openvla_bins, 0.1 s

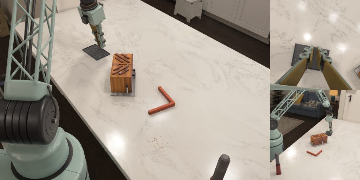R -195 -269 1501, 15 66 74, 71 45 -54, 11. Base. Camera 822, 0 -76 -65

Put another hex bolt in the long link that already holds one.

128 129 128 128 127 129 17 128 128 128
